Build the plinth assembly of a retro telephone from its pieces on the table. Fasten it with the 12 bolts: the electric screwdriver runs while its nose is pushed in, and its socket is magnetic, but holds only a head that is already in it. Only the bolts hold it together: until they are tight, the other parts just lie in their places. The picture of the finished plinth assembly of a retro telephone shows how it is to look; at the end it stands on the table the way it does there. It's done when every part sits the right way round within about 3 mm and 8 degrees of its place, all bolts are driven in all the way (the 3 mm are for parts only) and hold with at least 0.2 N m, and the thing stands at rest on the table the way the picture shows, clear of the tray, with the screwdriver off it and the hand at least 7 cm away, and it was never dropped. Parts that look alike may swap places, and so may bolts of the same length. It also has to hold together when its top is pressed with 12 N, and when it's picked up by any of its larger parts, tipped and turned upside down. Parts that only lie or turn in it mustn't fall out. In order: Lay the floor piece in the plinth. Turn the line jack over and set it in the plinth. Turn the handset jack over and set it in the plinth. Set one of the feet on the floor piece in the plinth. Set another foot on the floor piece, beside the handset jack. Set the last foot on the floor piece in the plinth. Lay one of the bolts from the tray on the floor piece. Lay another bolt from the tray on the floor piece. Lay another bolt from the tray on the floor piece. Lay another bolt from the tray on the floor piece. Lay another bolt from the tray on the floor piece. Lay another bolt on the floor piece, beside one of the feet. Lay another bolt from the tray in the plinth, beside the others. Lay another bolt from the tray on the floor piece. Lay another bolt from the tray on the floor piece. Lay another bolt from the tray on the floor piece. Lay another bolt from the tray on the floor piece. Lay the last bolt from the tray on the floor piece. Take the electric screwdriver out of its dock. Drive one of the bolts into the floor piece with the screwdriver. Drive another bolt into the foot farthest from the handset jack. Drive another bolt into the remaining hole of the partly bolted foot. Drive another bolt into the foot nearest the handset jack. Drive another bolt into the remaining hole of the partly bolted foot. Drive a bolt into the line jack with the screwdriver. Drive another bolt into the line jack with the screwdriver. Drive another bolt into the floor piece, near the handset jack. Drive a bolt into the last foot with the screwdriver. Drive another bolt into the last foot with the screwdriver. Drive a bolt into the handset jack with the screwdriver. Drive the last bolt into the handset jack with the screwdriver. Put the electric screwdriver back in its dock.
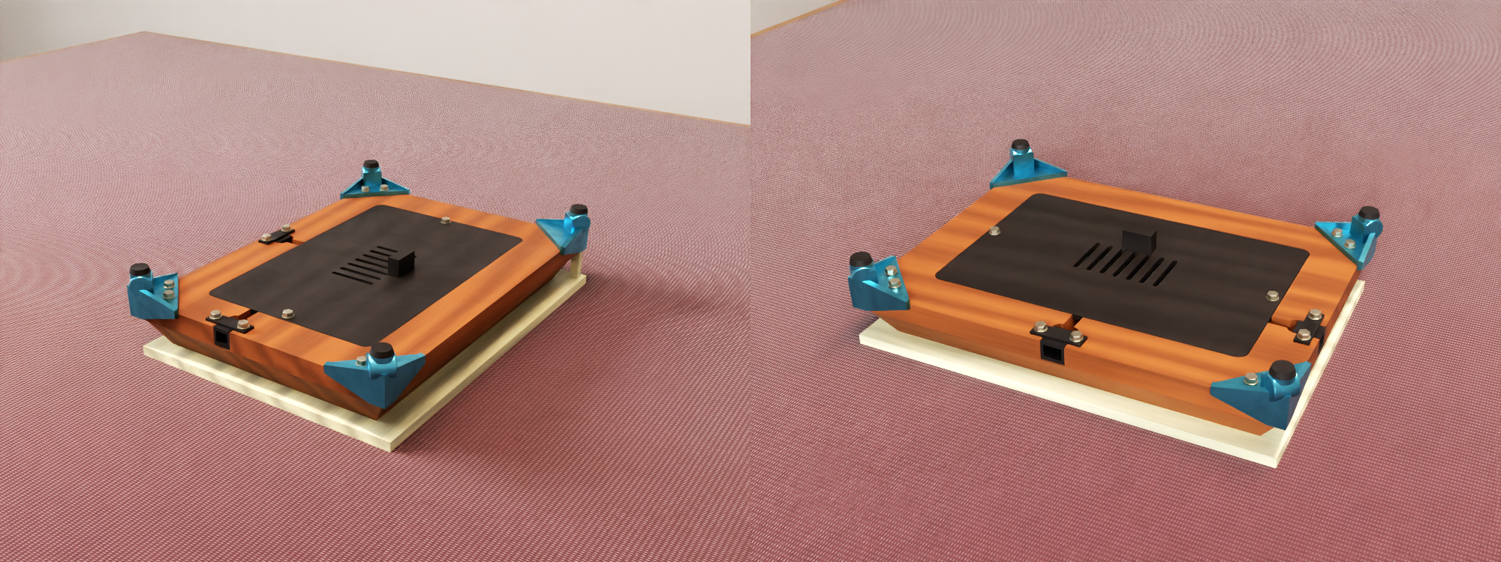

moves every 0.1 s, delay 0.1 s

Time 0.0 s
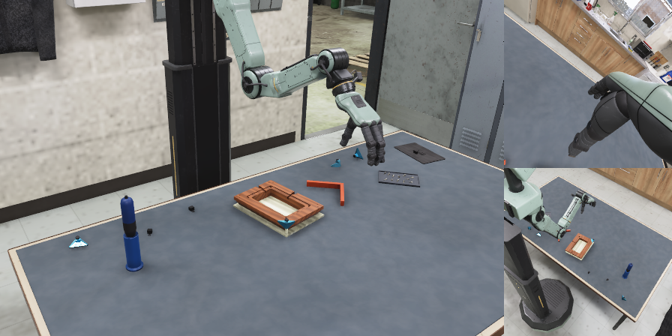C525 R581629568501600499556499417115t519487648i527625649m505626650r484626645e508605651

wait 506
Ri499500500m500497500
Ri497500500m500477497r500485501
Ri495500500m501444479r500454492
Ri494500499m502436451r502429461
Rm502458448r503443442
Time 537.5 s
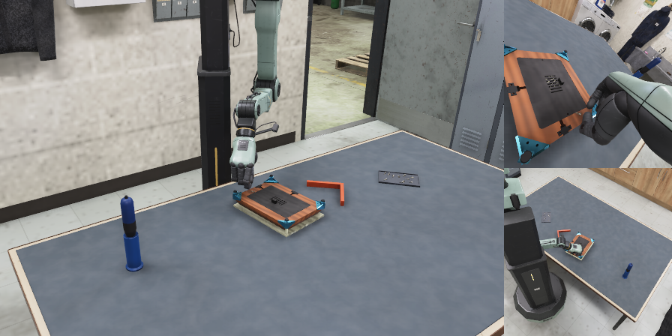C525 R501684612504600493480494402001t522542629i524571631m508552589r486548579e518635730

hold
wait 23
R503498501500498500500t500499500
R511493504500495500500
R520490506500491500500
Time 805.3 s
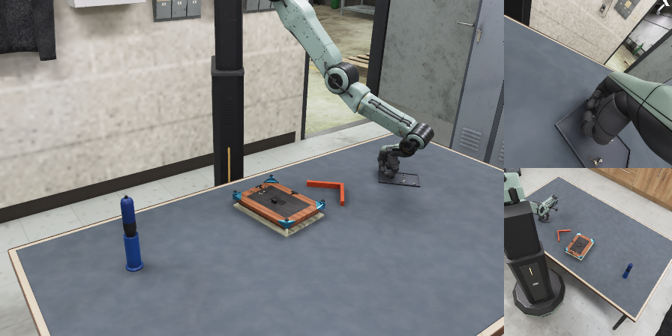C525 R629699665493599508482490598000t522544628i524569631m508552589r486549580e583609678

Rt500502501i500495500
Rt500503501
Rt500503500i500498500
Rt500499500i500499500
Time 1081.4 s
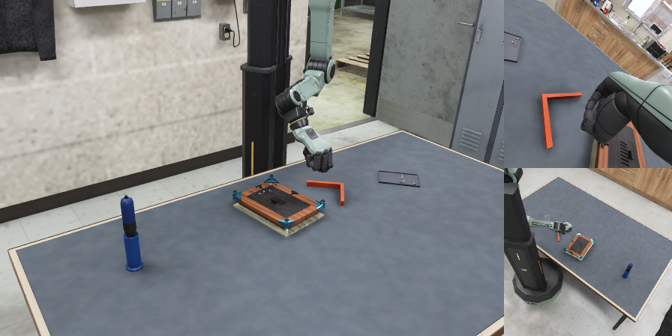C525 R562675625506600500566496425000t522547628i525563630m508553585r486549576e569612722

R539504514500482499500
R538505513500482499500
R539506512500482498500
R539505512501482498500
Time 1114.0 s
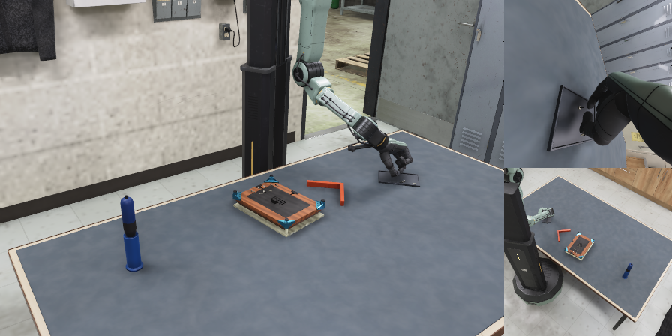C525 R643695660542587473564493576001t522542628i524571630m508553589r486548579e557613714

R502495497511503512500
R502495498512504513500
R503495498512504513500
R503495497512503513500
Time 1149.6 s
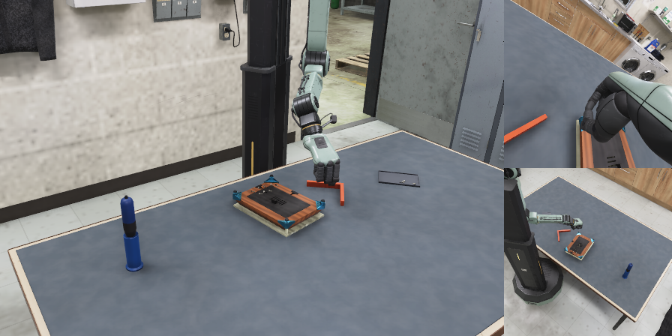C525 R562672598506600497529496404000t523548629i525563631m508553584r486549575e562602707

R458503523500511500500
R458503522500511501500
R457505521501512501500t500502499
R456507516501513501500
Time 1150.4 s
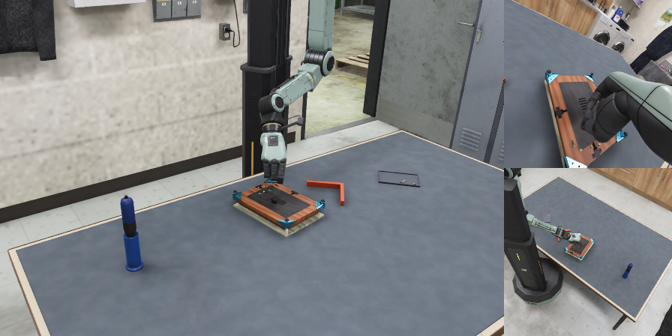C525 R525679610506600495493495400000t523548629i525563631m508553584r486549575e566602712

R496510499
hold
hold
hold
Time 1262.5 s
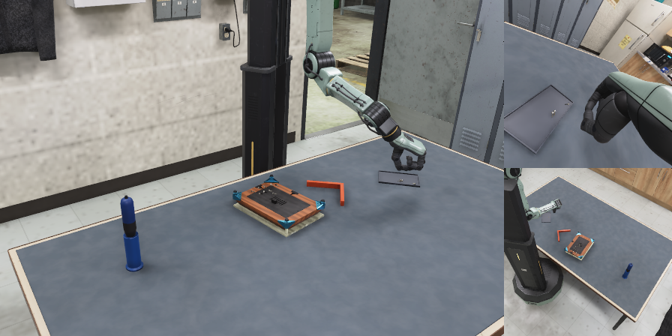C525 R641680636510599505599491490000t522547629i525562630m508553582r486550573e565602702

R501506506500503500500t500499499i500501499m500500502r500500501
R500512511500505500500t500495500i499507500m500500503r500499504
R500517516500507501500t500492500i499511500m500502504r500499506
R500519519500509501500m500501504r500499505
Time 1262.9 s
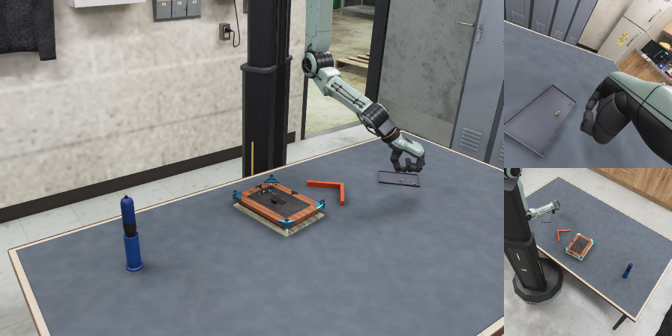C525 R642683640510599504598491485000t522544628i525567630m508553584r486549576e563602704

R500517516500508501500
R499513512500506501500
R500506506m500499502
hold
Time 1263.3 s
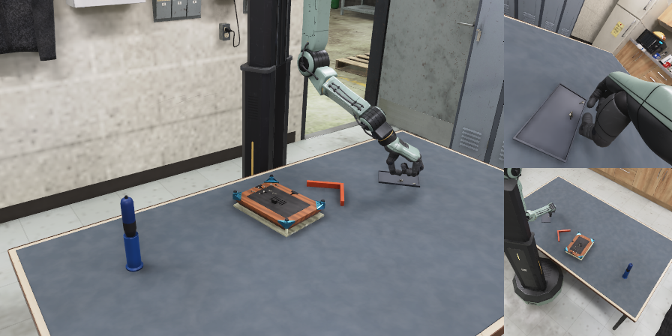C525 R642690646508600504596493474006t522539628i524574630m508553588r486548579e560602709

hold
hold
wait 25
R500503501
R500511503
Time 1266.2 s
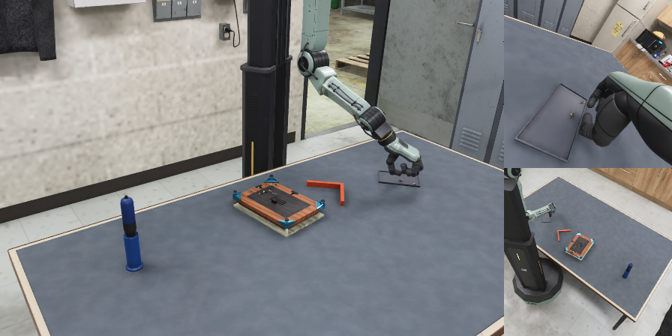C525 R642690646508600504596493474005t522539628i524574630m508553589r486548579e560602709

R501517504
R501515503500501500500
R501511502
R500509501
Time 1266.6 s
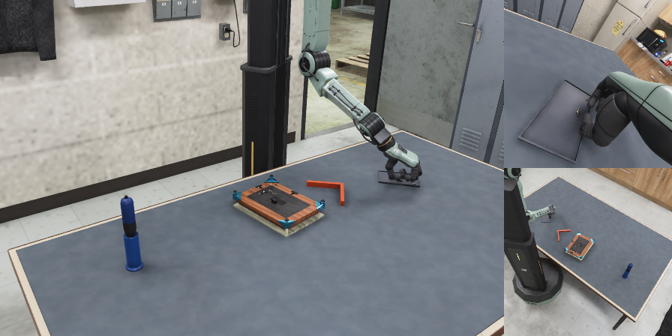C525 R642696647508600504596493474005t522539628i524574630m508553589r486548579e561602708

R500507500
hold
hold
hold
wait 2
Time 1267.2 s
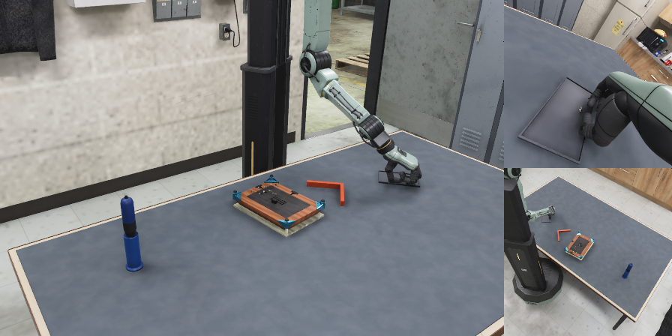C525 R642699647508600504596493473005t522539628i524574630m508553589r486548579e562602707

hold
R500501500
hold
hold
Rt500500501
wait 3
R500501501
R501501502
R501501504t500499500
R501501504t500499501
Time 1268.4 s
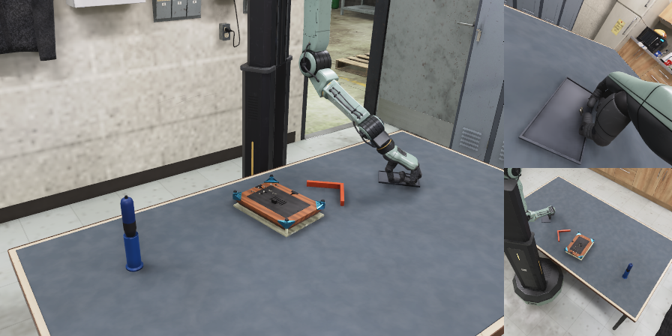C525 R642699648508600504596493473005t522539629i524574630m508553589r486548579e562602707

R501501504
R500501503
R500502504
R500502504t501498501
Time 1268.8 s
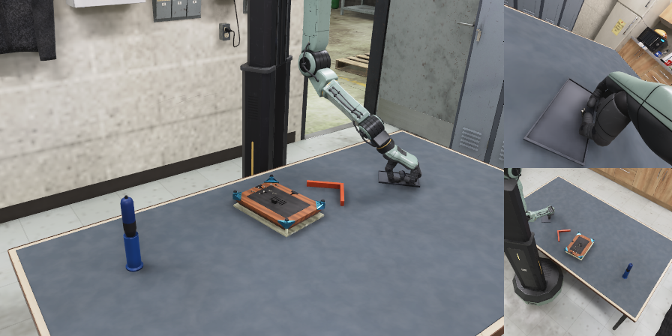C525 R642699649508600504596493474005t522539628i524574630m508553589r486548579e561602708

R500501504t501498501
R500501504
R500501505t501498501
R500501505
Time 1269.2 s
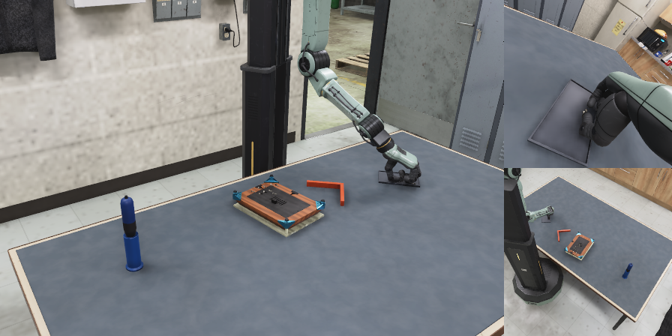C525 R643699651508600504596493473005t522539628i524574630m508553589r486548579e560602709

R500501505
R500501504
R499501504
R499501503
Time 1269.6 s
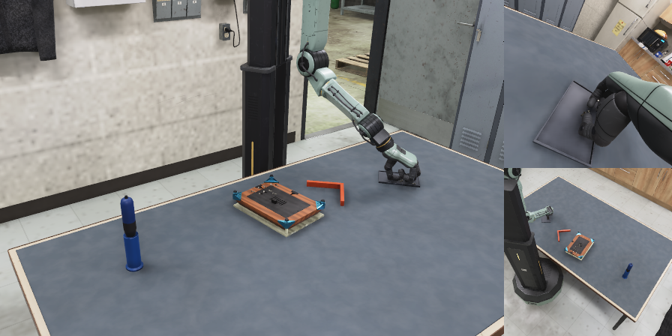C525 R643699652508600504596493474006t522538628i524574630m508553589r486548579e559602709

R500499502
R500497499t500498501
R499491496t500499501
R498485493t500501500
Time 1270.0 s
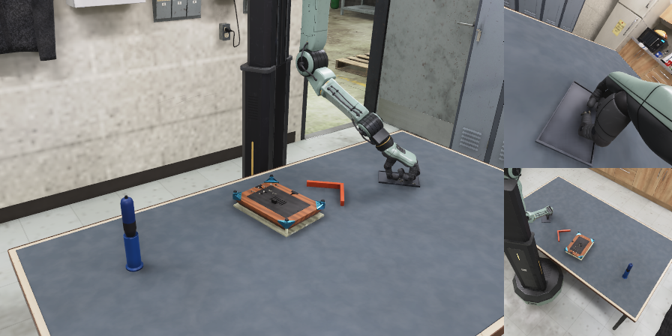C525 R642698653508600504596493474007t523537629i524574630m508553589r486548579e559602710

R497483491
R498485490
R499491493
R500497497
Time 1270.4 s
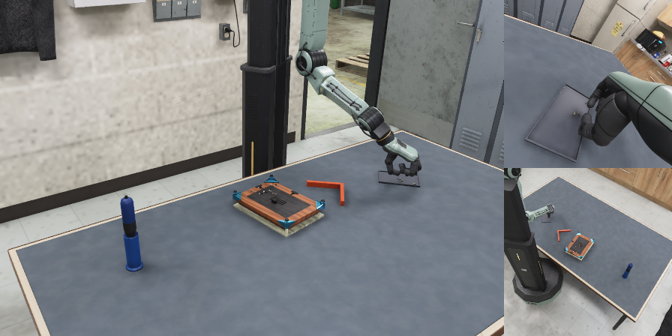C525 R641691649509600503596493473006t523538629i524574630m508553589r486548579e558602711

hold
hold
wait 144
R500499500500499500500t500502499i500498500
R500494501500496500500i500499500
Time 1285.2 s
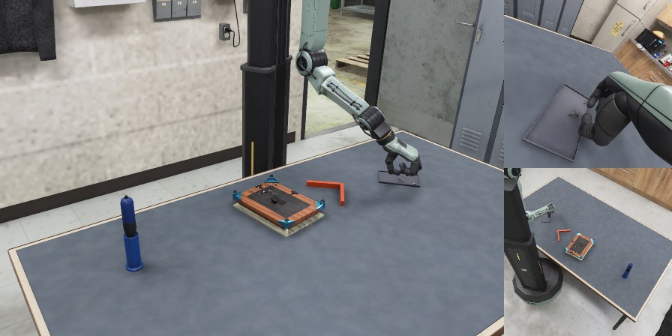C525 R641691649508600504596493473006t523538629i524574630m508553589r486548579e558602711

R500490502500493500500t500502498i500498499m500500497r500501497
R499492503500489501500t500502499m500500496r500500496
R499495504500486501500m500500496
R500498504500485501500m500500496r500501497
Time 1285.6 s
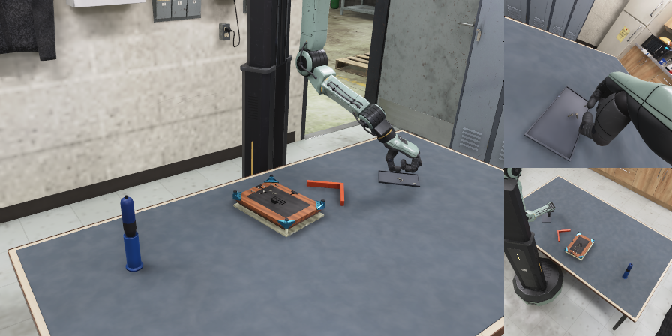C525 R641688650507600504598493484002t523541628i524572630m508553587r486549577e559602711

R501500504501484501500i500499500m500500497
R501502504501485501500m500500498r500501498
R501504503500486501500t500501500m500500499
R500508503500489501500t500500501i500501501m500500507r500499506
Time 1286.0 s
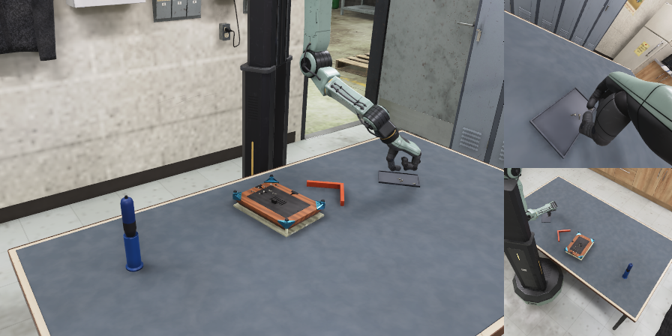C525 R641687651505600506600495507001t523541628i524571629m508553583r486550574e563602706

R500509502501493500500
R500505501501497500500
hold
R500500500
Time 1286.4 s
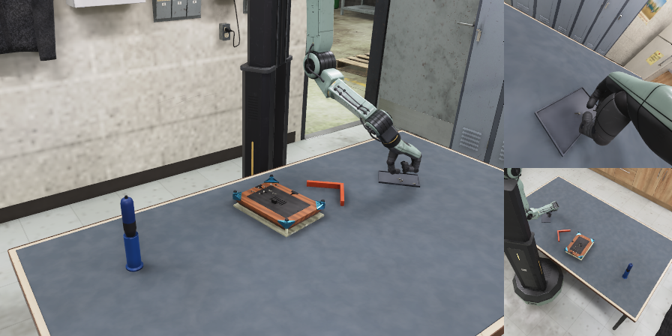C525 R641690652504600507598495519002t523541628i524572630m508553589r486549579e565602702

hold
hold
hold
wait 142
R499505503
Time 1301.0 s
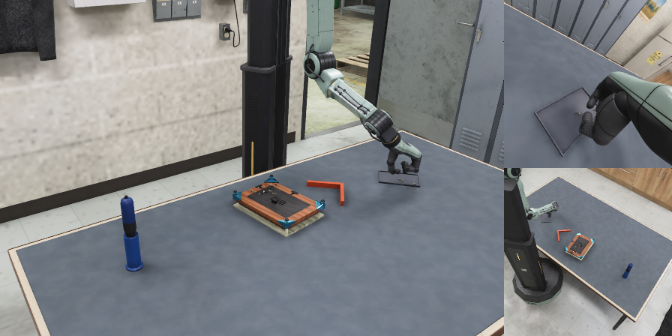C525 R641691652504600507598495519002t523541629i524572630m508553589r486549579e565602702

R498515508500499500500
R498519510
R498516507500499500500
R499510504
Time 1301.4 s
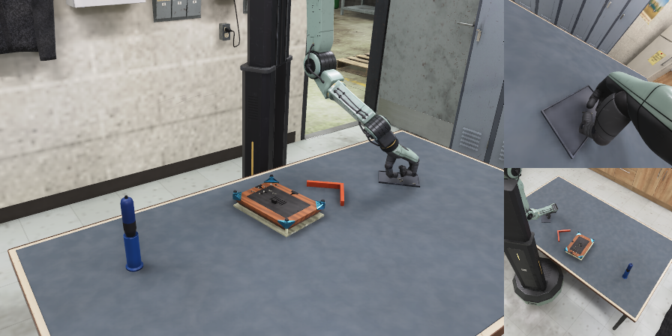C525 R640697655503600507598495520002t523541629i524572630m508553589r486549579e565602702

R500506502
R500504501
R500502500t499500500
Rt499499501
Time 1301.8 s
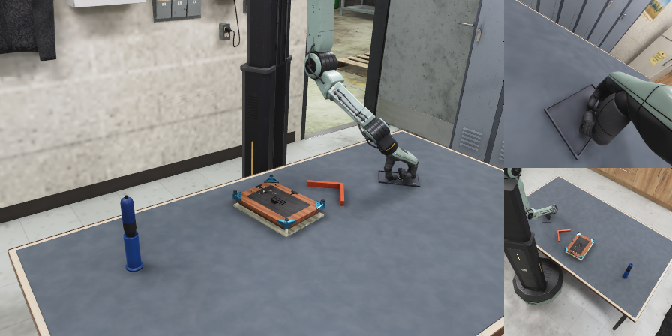C525 R640699656503600507598495520001t523542628i524572630m508553589r486549579e566602701

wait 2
Ri499500501
hold
Rt499502501i500498501
R500501500t500504500i501495500
hold
Rt500504500i500495500
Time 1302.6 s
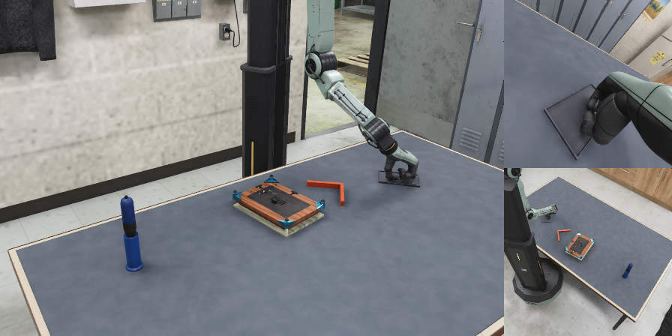C525 R640699656504600507598495520000t522544628i524569631m508553589r486549579e566602701

Ri500496500
Rt500503501i500496501
Rt500503500
Rt500500499i500499500
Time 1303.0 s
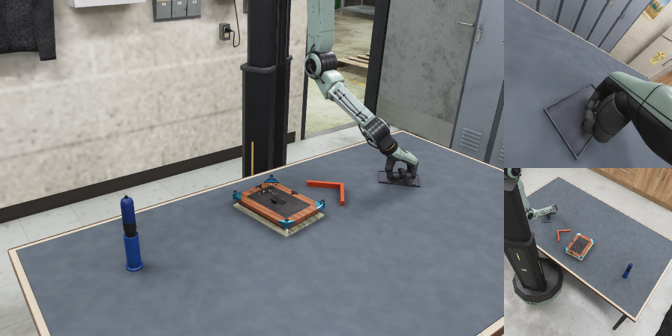C525 R640699656504600507598495520000t522547629i525564630m508553589r486549579e566602701

Rt500501499i500498499m500500497r500500497
Rm500500496
Rt500503499m500500496r500500496
Rm500500496r500500497
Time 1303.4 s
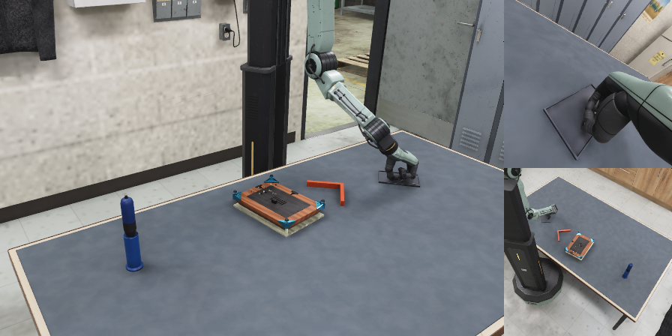C525 R640699656504600507598495520000t522547628i525563630m508553587r486549577e566602701

Rt500502499r500501497
Rm500500498
R499500501
R499497501m500500499
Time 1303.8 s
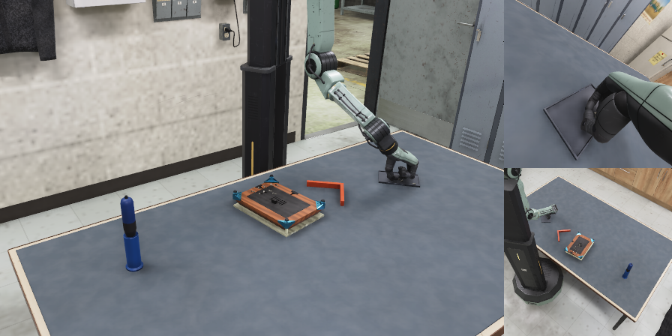C525 R640699656504600507598495520000t522547628i525563630m508553583r486550573e566602701

R500495500
R500494500
R500495500
hold
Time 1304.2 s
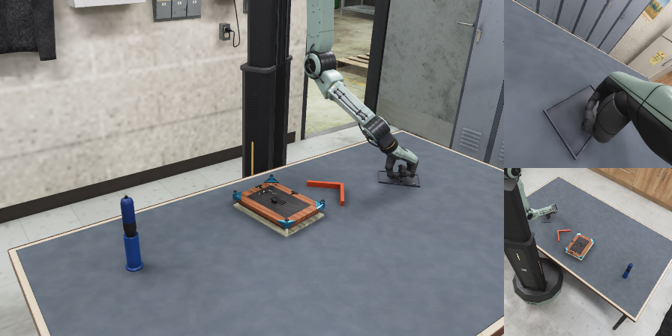C525 R640697656503600507598495520000t522547628i525563631m508553582r486550573e565602702

R500499499r500500499
hold
hold
hold
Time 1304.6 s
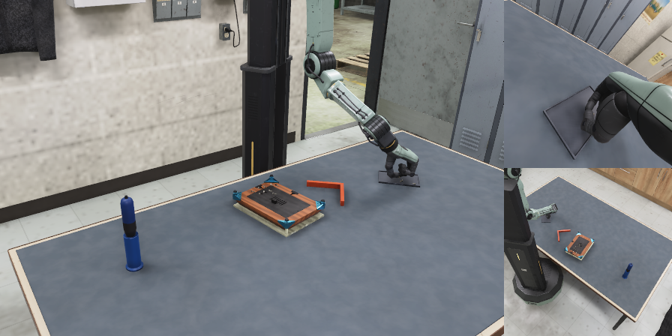C525 R640696656503600507598495520000t522547628i525563631m508553582r486550572e565602702

R499499500
R495494498500504500500r500500501
R489488496500509500500
R483487494500513500500m500500501
R480489492500515500500
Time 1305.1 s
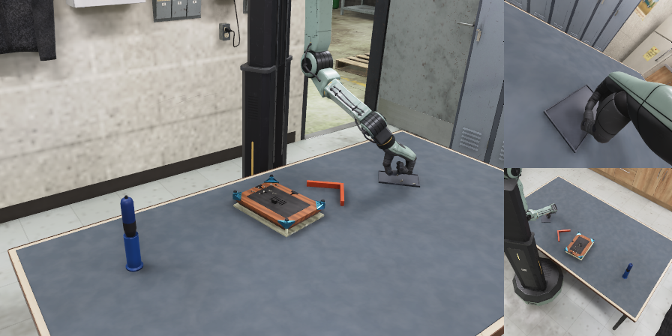C525 R637693654504600506599495511000t522547628i525563631m508553582r486550573e563602705

R479491489500517500500r500499501
R480493487500517501500m500500501
R480494485500517501500
R480494484499517501500r500500501
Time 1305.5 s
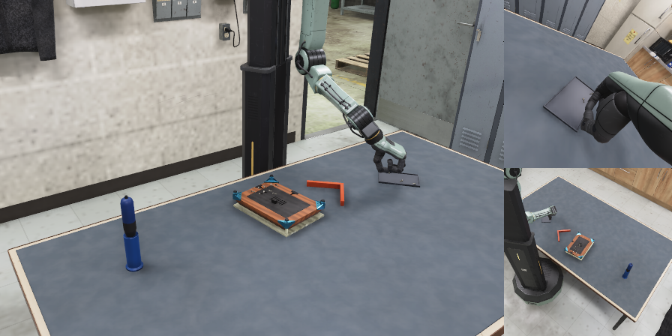C525 R628689649506600506599495486000t522547628i525563631m508553583r486549574e558602714

R480495485499517501500m500500501
R481495484499517500500
R481494483500517500500
R480494482500517501500
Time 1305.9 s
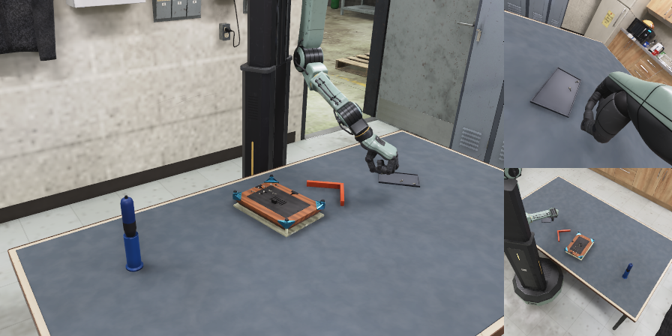C525 R619686642507600504592495461000t522547628i525563631m508553584r486549575e556601720

R480495481499517501500
R480496482499517501500
R480496482499517501500
R480497483500517501500
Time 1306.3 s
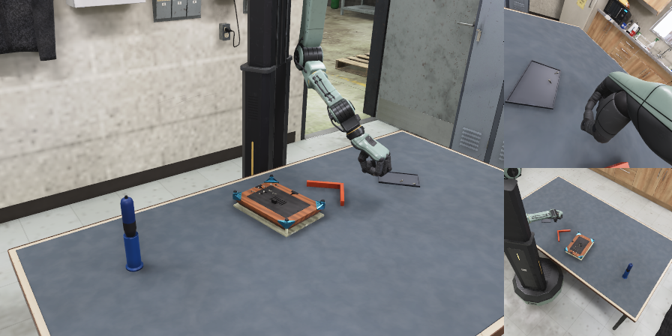C525 R611684634508600502578495438000t522547628i525563631m508553584r486549575e557600724

R480498484500517501500
R480498485499517501500
R480497486499517501500
R480496486500517501500
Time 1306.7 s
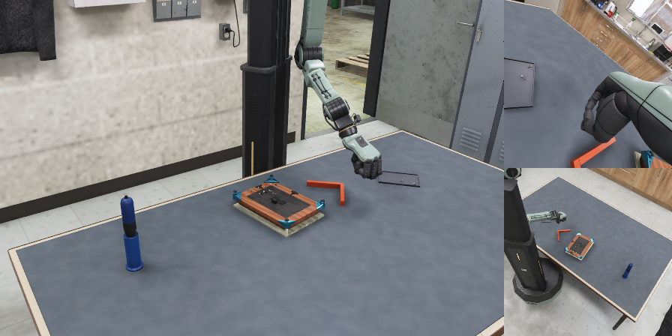C525 R602683627508600500560495420000t522547628i525563631m508553584r486549575e558600726

R479497488500517500500t501501500
R479497489499517501500
R479498491499516501500
R478498493500517501500
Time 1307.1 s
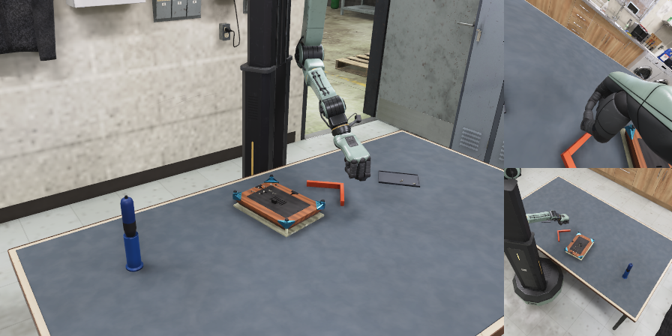C525 R593681621508600498537495407000t523547629i525563631m508553584r486549575e558599728

R477498494500517501500
R477498495499517501500
R476498498500517501500
R476497500500517501500
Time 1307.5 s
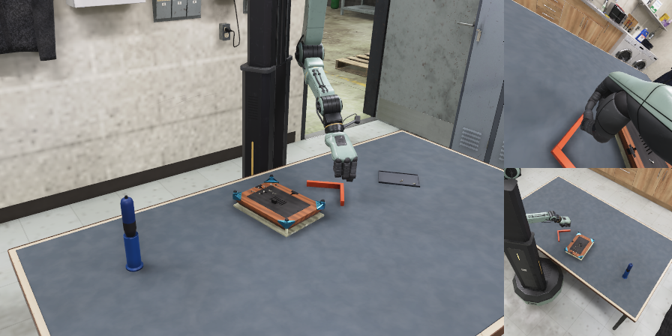C525 R583680619507600496512495401000t523547629i525563631m508553584r486549575e559599731

R476498500500517501500
R475499500500517501500
R474500501500517501500
R475500502500517501500t500502499
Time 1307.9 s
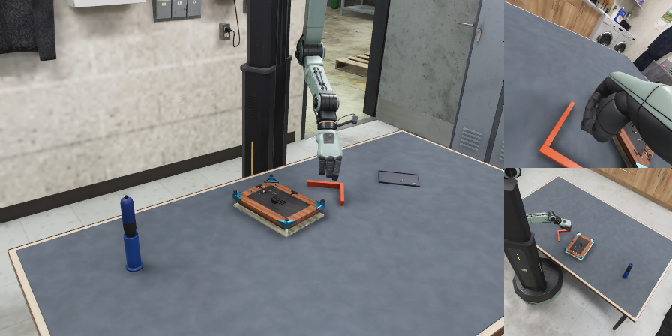C525 R572679619506600495486496401000t523547629i525562631m508553584r486549575e560598734

R474499503500517501500
R474499503500517501500
R474499503500517501500
R474500504500517502500
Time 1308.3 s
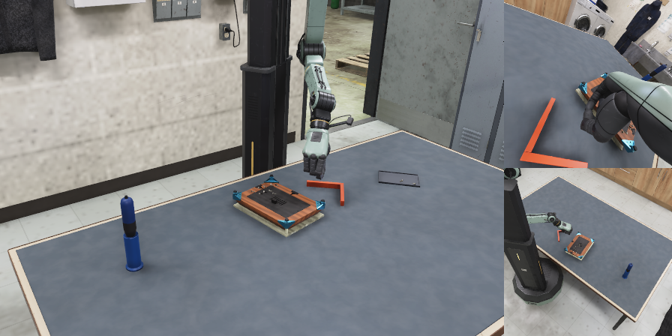C525 R560679619505600493461496408000t523548629i525562631m508553584r486549575e561598735

R475500503500517501500
R475501502501517501500
R474501501501517501500
R474501500500517501500
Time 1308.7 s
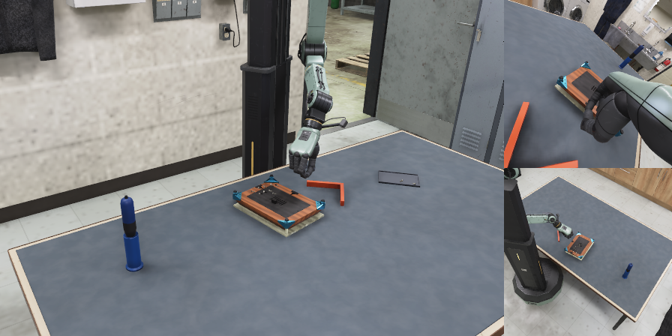C525 R549679621503600493439496421000t523548629i525562631m508553584r486549575e563598735

R475501499500517501500
R475502498501517501500
R476504497501517501500
R478506495500517501500
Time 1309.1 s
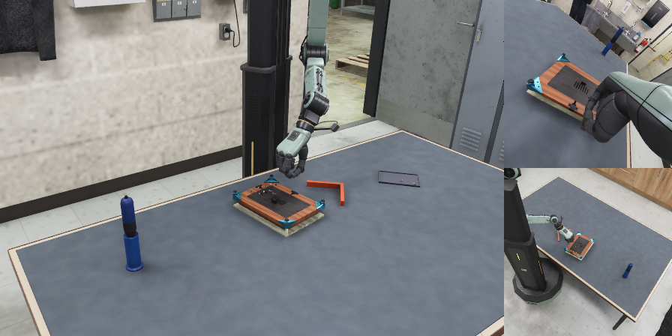C525 R537679620501600492421496439000t523548629i525562631m508553584r486549575e564599730

R482508495500513501500
R487509496501509501500
R493506499501505501500
hold
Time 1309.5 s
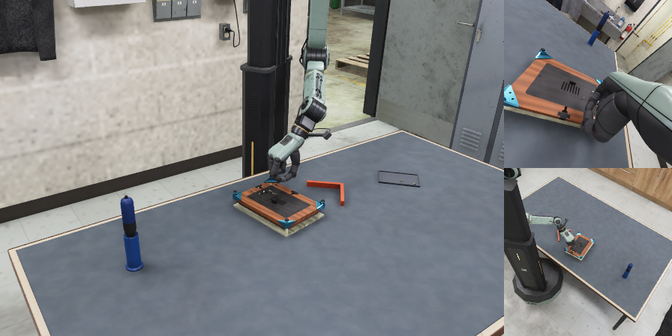C525 R530683618499600493411496454000t523548629i525562631m508553584r486549575e564601723

hold
R501500500
hold
hold
hold
